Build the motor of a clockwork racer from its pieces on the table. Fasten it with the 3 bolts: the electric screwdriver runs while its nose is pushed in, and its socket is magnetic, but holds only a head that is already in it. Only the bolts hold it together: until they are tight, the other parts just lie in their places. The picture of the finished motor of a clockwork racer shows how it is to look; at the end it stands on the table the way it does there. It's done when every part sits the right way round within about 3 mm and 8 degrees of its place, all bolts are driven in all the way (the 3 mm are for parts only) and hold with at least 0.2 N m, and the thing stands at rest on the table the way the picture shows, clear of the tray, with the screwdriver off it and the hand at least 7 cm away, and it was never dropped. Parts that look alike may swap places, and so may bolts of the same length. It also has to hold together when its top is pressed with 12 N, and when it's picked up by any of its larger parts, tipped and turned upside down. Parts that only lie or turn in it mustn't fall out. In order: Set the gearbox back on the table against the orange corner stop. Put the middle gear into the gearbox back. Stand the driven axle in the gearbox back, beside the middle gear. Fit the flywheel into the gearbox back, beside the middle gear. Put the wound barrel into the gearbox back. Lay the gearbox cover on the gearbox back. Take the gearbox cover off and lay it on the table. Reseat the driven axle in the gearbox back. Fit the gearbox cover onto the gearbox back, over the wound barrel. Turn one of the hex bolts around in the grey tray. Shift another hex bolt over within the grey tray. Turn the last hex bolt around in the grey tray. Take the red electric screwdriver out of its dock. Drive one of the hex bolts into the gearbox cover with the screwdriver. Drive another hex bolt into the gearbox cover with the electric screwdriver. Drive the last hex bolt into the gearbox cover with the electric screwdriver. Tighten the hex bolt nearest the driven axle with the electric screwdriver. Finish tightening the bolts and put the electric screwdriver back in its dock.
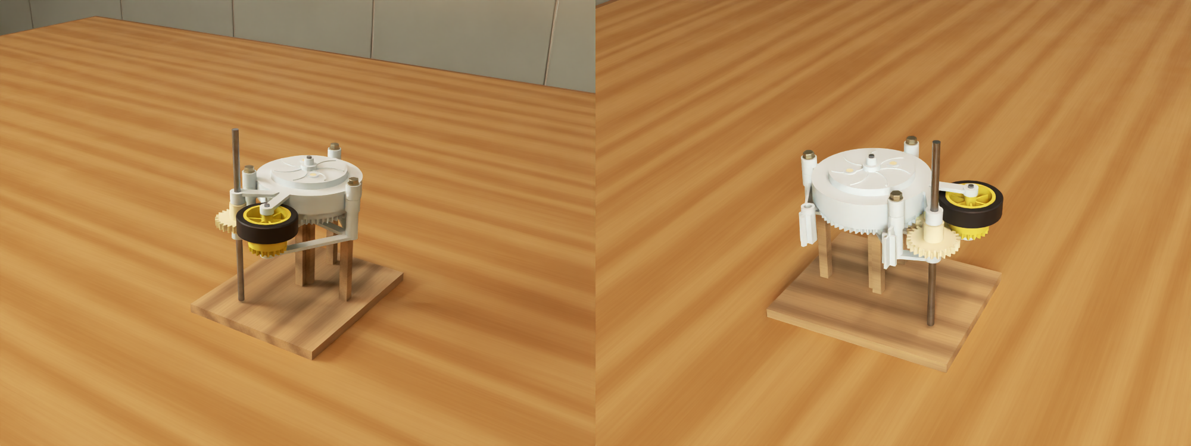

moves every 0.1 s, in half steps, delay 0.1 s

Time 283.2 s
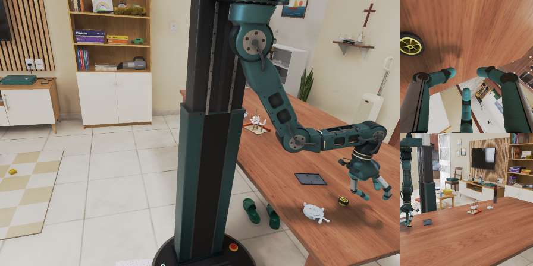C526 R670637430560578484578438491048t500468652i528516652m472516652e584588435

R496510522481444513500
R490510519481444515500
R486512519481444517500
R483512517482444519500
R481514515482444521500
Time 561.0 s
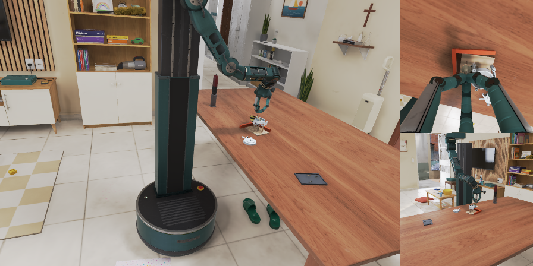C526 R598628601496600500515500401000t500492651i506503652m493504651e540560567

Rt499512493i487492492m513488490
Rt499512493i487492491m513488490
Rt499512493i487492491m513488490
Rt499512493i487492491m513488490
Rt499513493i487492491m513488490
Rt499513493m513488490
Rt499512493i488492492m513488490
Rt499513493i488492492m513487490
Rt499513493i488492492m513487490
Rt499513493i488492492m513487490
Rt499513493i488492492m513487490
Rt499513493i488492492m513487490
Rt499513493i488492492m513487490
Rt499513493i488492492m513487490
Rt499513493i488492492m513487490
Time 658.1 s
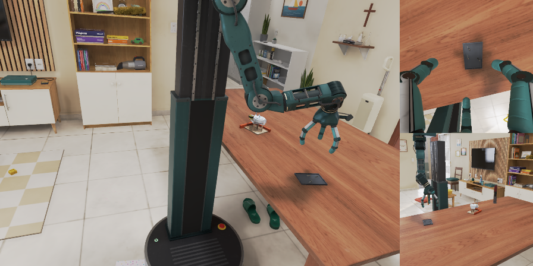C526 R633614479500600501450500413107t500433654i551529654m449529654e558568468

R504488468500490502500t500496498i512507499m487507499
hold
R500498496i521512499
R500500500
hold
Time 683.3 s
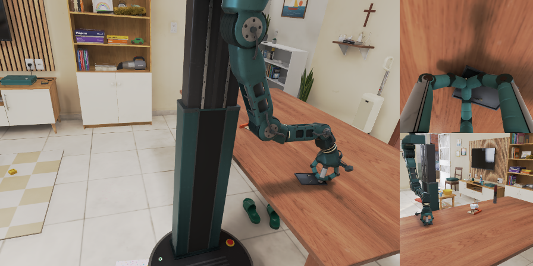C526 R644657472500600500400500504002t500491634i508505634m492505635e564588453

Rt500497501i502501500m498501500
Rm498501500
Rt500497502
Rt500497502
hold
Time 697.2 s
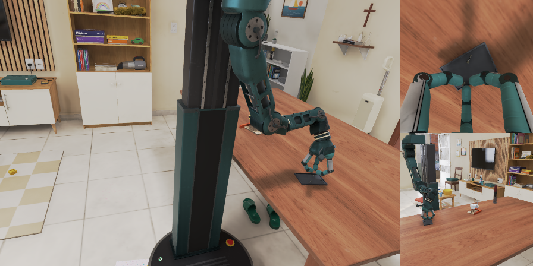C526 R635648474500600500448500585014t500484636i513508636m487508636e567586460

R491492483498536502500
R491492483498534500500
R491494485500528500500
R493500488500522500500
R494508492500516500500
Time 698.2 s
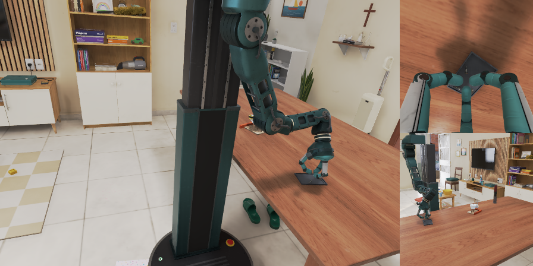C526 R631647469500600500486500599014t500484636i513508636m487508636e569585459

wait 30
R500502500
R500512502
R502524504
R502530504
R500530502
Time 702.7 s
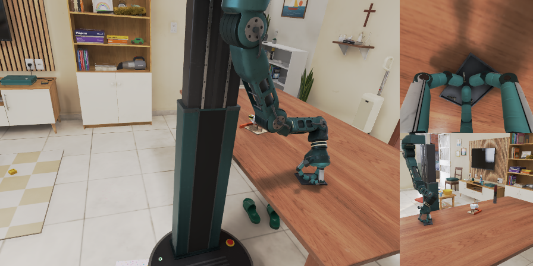C526 R632657470500600500485500599014t500484636i513508636m487508636e571583461

R498510500
R498512500
Rt500501502i498499501m502499500
Rt500499501i499499499m502499499
Rt500501500i496498498m504498498
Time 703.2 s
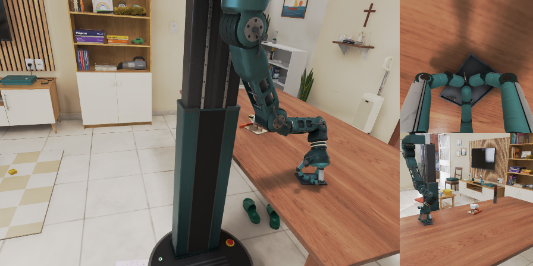C526 R632657471501600499485501599011t500487635i512507636m488507636e572583461

Rt500503499i494496496m506496496
Rt500503499
hold
Rt500502501m503499499
Ri496498498
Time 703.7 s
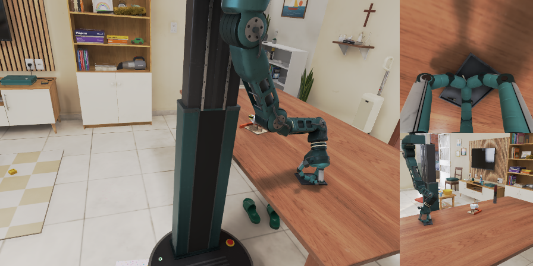C526 R632657471501600499485501599002t500489633i509505634m493504632e572583461

hold
R498502500t500502500i495497497m502499499
R498498500
R498494500t500503500i495497497m503499499
R498488500t500503499
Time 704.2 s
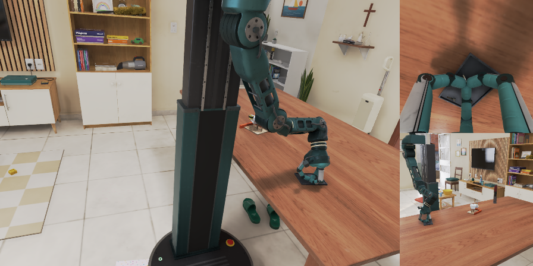C526 R632657471500600500485501599001t500490634i509505635m494504633e571583461

R500484498
R500482498
R500480500
R500482500
R500488500
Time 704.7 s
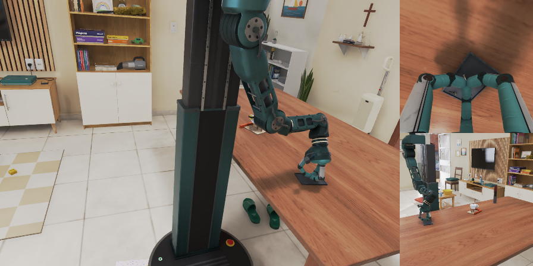C526 R632652471500600500485500599001t500490635i509505635m494504634e570584460

R500496500
hold
hold
Rm503499497
hold
hold
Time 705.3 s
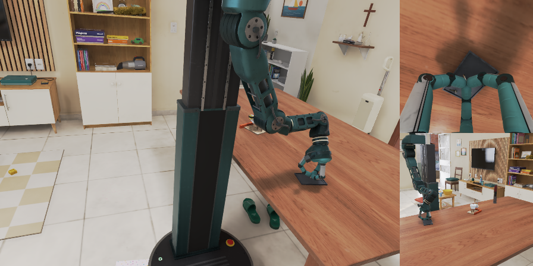C526 R632651471500600500485500599001t500490635i509505635m494504633e570584460

R500500500502502500500
R506502504506508496500m503499498
R511504511511518491500m503499498
R517506517515528485500m503499498
R519508521519538481500m503499498
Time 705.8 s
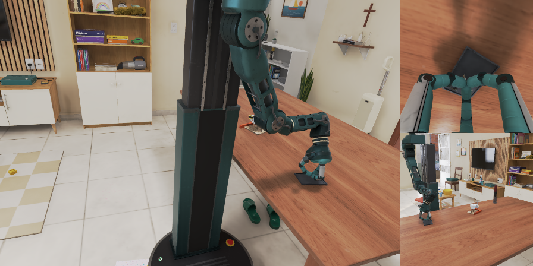C526 R633652472505600505495495600001t500490635i509505635m494504633e570584460

R519506519523548481500m503499498
R517504513523554483500m503499498
R513504509521556487500m503499498
R510502505519556489500m503499498
R506502500517558491500m503499498
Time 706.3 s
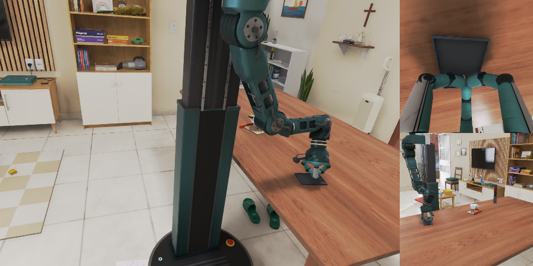C526 R639653477526595517539474588001t500490635i509505635m494504633e570585458

R502502494514558495500m503499498
R500500492514558497500m503499498
R501500490512560497500m503499498
R501500488512560497500m503499498
R499500488510560499500m503499498
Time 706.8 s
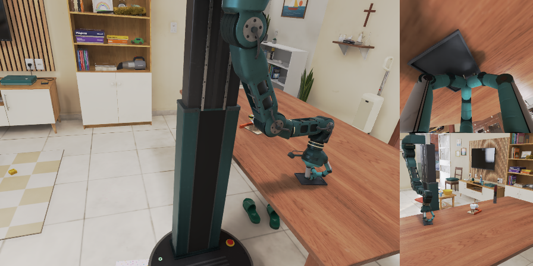C526 R640654475539591509577462550001t500490635i509505635m494504633e569585456

R499500488510560499500i495498496m503499498
R501500488512560499500i495498496m503499498
R501502488512560497500i495498496m503499498
R503502490512560497500i495498496m504499498
R504500494514560497500i495498496m504499498
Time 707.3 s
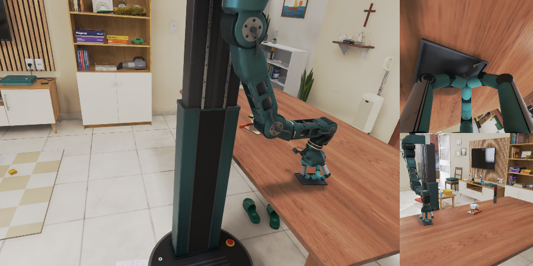C526 R640654472543590495590457496001t500490634i509505635m494504633e569586454

R506498496514560497500i495498497m504499498
R504500498516558499500i495498496m504499497
R502500500518558499500i495498496m504499497
R500498502518558501500i495498496m504499497
R498498504518558503500i495498496m504499497
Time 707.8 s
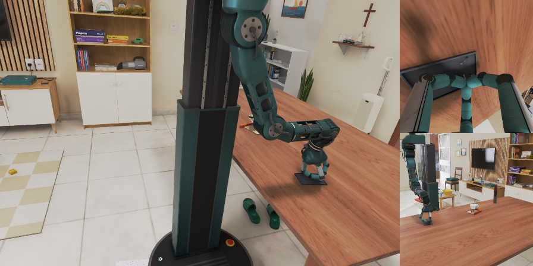C526 R641654471539591486575460447001t500490635i509505635m494503634e568587452

R496498508520558505500i495498496m504499497
R491500511521556509500i495498496m504499497
R487498513521556513500i495498496m504499497
R485498515523554515500m504499497
R483496519523550517500i495498497m504499498
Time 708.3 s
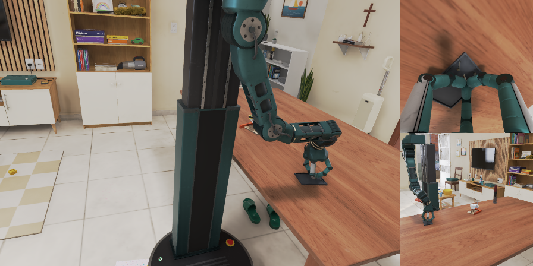C526 R638653474521597486533480408001t500490635i509505635m494503633e568587450

R479494521521544519500i495498497m504500498
R479494519517536517500i495498496m504500497
R483498515513528515500i495498496m504500497
R487506509509518511500i495498496m504500497
R492514506506512506500i495498497m504500498
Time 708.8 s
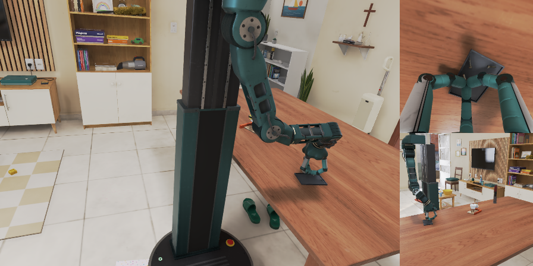C526 R633653479503600497501497400001t500490635i509505635m494503633e567588449

R496520502504506504500i495498497m504500498
R498520500i495498497m504500498
R500512500500500500500i495498496m504500497
Ri496499497m503500498
Rt500501500i498499499m501500499
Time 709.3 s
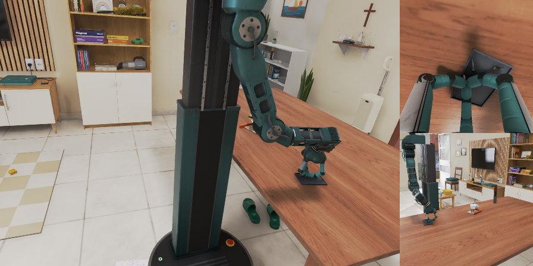C526 R632657479500600500496500400001t500490634i509505635m494504634e567587449

Rt500499500i501500500m499500500
Rt500498500i501501500
Rt500497500i502501500m498501500
Rt500497501i502501500m498501500
Rt500497501i502501500m498501500
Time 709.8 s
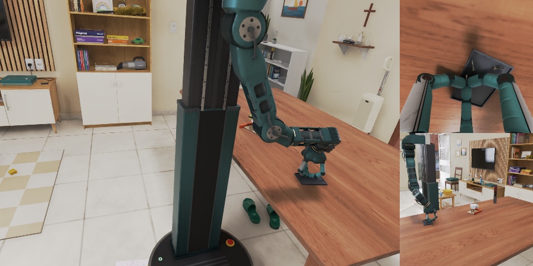C526 R632657479500600500496500400004t500489633i510506635m493504633e567587449

Rt500497502
Rt500497502
Rt500497502
Rt500497502
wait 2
Rt500497503
R500500500
R500488500
R500476498t500494502i503502500m496502500
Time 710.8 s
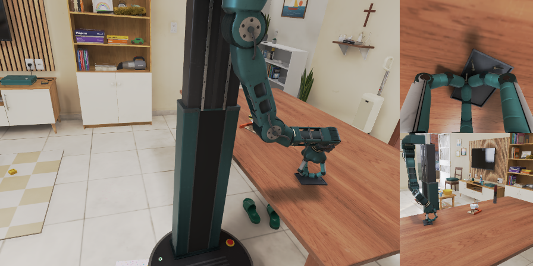C526 R632656479500600500496500400008t500487634i512507635m491505634e567587449

R500470498t500490501i508505501m490506502
R500468494t500486502i513508501m485509503
R503460488t500485503i516509505m482510506
R505452484t500486508i517510511m482510512
R505448480t500487512i515508514m487507513
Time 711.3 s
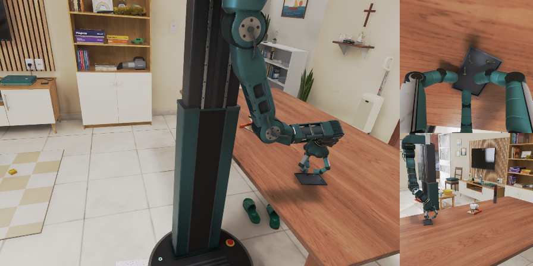C526 R632648478500600500496500400037t500471638i523513637m478513637e566588448

R507450480m490506511
R505462484
R505474490t500499502
R502488494
Rt500498500
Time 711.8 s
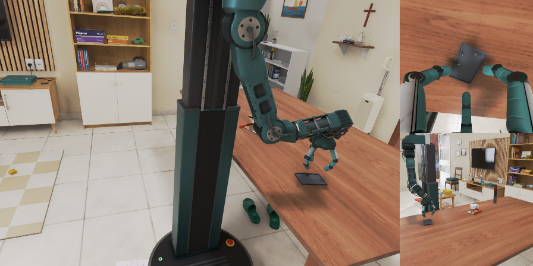C526 R633637474500600500496500400069t500459651i538522651m462522651e568587447

hold
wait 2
Rt500498501i502501501m498501501
Rt500488504i510506503m490506503
Rt500474504i523513504m478513504
R500498500t500468502i529517501m470517501
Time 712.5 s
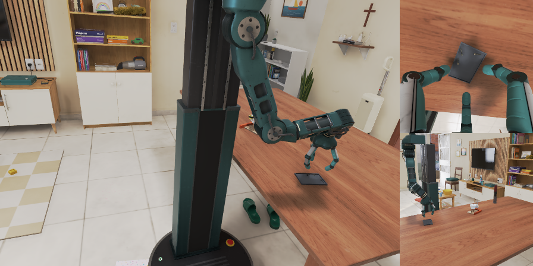C526 R633636473500600500496500400072t500455651i539522651m461522652e568587447

Rt500473498i526515498m474515498
Rt500483497
Rt500490498
Rt500495499
Rt500499500
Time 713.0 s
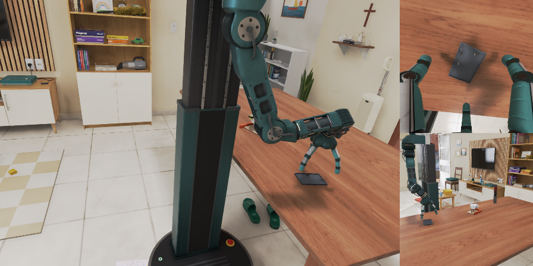C526 R633636473500600500496500400148t500416653i572542652m428542653e568587447

hold
hold
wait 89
R500494500
R500482500e500482500
R500466500e500462500
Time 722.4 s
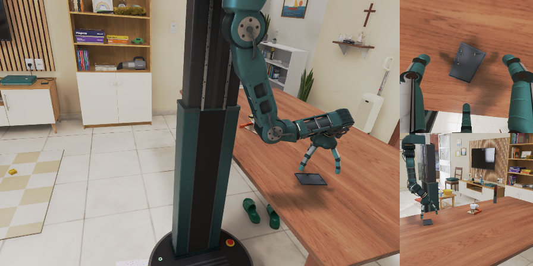C526 R633636473500600500496500400148t500415653i573542652m427542653e568587447

R500454500e500450500
R500448500e500444500
R500442500e500438500
R500440500e498432500
R498444500e498430500
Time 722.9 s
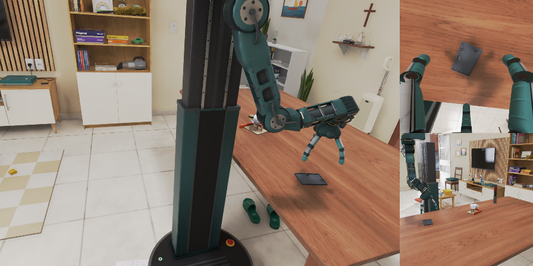C526 R634623473500600500496500400148t500415653i573542652m427542653e568575447

R498452500e496432500
R500464500e496440500
R500480500e496456500
hold
hold
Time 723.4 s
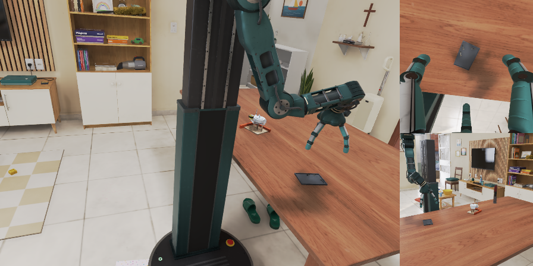C526 R634611473500600500496500400148t500415653i573542652m427542653e568563447

hold
hold
hold
hold
B498500500
B494500500
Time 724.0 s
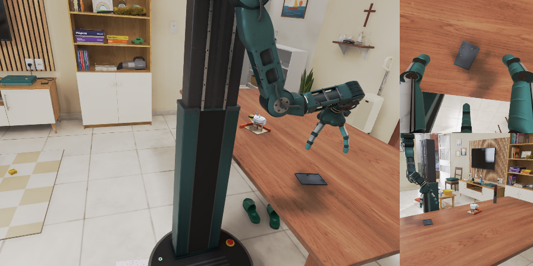C526 R633611473500600500496500400148t500415653i573542652m427542653e568563447

B488500500
B483500500
B477500500
B472500500
B466500500
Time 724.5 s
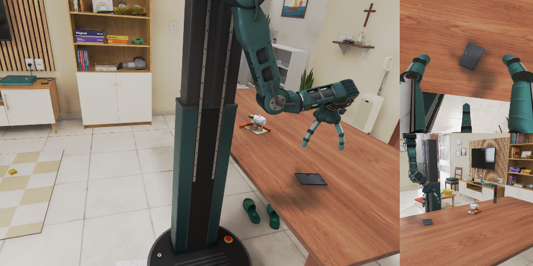C526 R631611480500600500496500400148t500415653i573542652m427542653e566563454

B461500501
B457500501
B453500500
B449500500
B445500500
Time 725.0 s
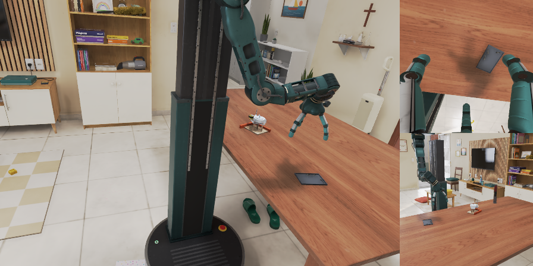C526 R624611501500600500496500400148t500415653i573542652m427542653e559563475

B441500501
B437500501
B434500501
B432500500
B431500500
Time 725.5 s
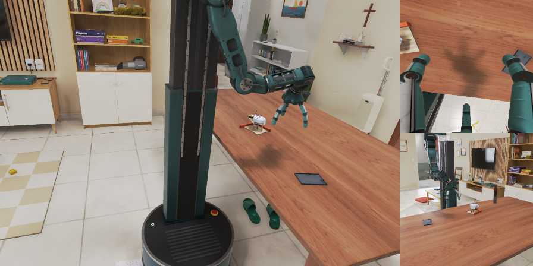C526 R614611533500600500496500400148t500415653i573542652m427542653e548563506

B429500500
B428500501
B427500501
B427500501
B427500500
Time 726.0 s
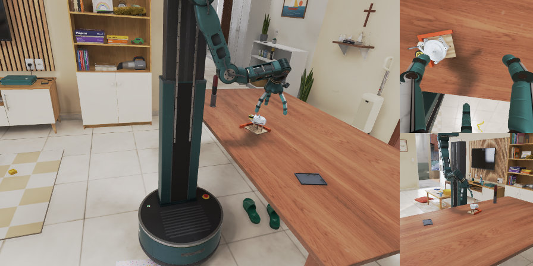C526 R602611566500600500496500400148t500415653i573542652m427542653e535563543

B427500500
B428500501
B430500501
R500500500 B431500501
B433500500
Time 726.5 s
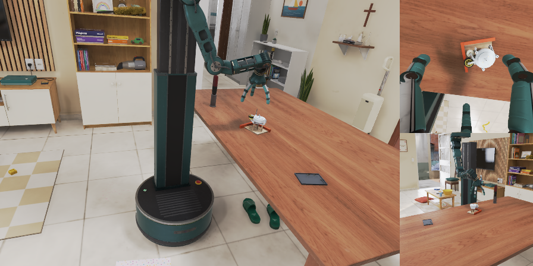C526 R588611608500600500496500400148t500415653i573542652m427542653e523563581

B436500500
B440500500
B443500501
R500500496 B447500501
B450500500
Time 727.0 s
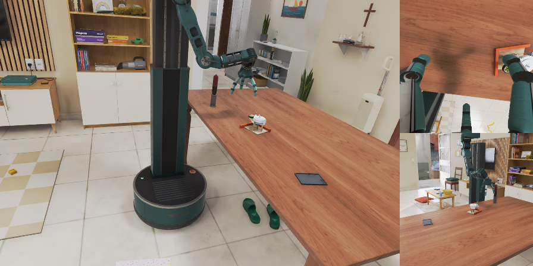C526 R577611641500600500497500400148t500415653i573542652m427542653e511563614

B455500500
B460500500
B464500500
B469500500
B474500501
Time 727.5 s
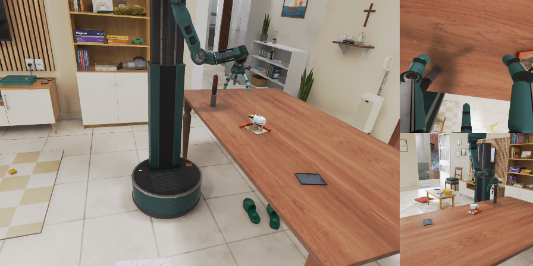C526 R569611664500600500497500400148t500415653i573542652m427542653e504563636

B480500501
B486500500
B491500500
hold
hold
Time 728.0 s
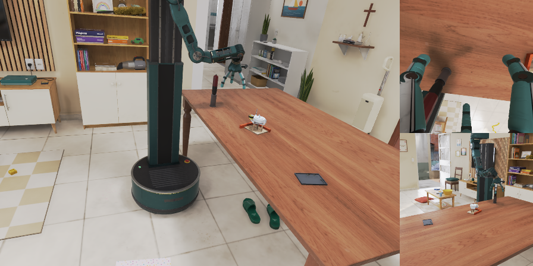C526 R565611674500600500497500400148t500415653i573542652m427542653e500563646

hold
hold
hold
hold
hold
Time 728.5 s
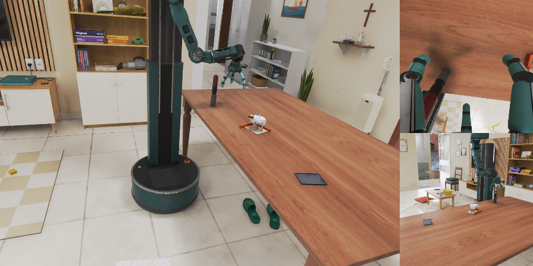C526 R566611673500600500497500400148t500415653i573542652m427542653e500563646

hold
hold
hold
hold
hold
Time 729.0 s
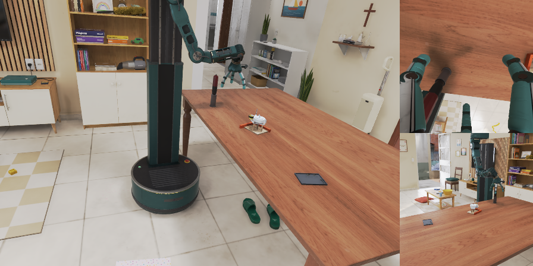C526 R566611673500600500497500400148t500415653i573542652m427542653e500563646

hold
R498496500t500504500i497498500m503498500
R490484503498504500500t500509500i492495500m508496500
R479470511496508500500t500512500i489494500m510494500
R465454516496514502500t500510500i490494500m510494500
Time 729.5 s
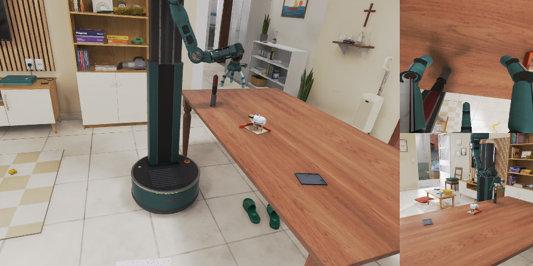C526 R564609674500600499495499400139t500422653i567539653m433539653e499563646

R452444521494518502500t500508500i490494500m510495500
R442440528494522500500t500505500i490494500m510494500
R436444532498526500500t500505500i490494500m510494500
R436450530500530500500t500506500i490494500m510494500
R440460528502530500500t500507500i490494500m510494500
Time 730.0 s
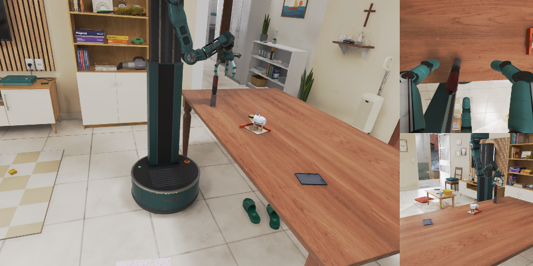C526 R550594681500600496474496403108t500433653i552530652m448530653e491566648

R448474524506526500500t500508500i490494500m510494500
R457490519506520500500t500509500i490494500m510494500
R471508512504512500500t500509500i496498500m504498500
R483516507502508500500t500509500i496498500m504497500
R494512504t500508500
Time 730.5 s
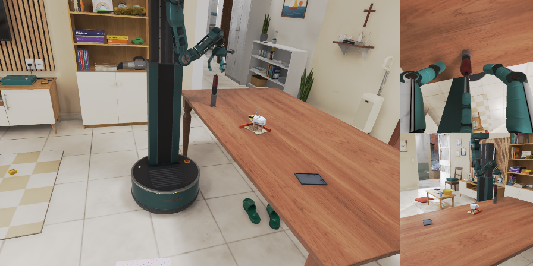C526 R538591686500600500456499410081t500446653i540523653m460523653e481569648

Rt500501500i499499500m501499500
Rt500503499i493496499m507496499
Rt500507499i489494498m511494498
Rt500510498i487493497m513493497
Rt500510499
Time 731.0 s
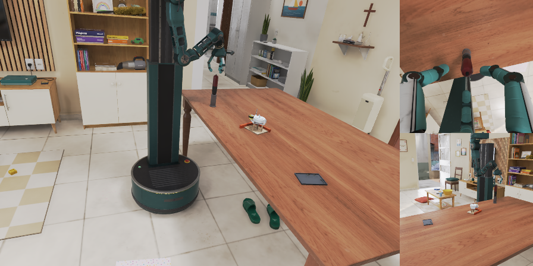C526 R538592686500600500455499411067t500453652i534520652m466520652e479569647

Rt500500501i508505501m492504501
Rt500497501
Ri510506502m490506502
hold
hold
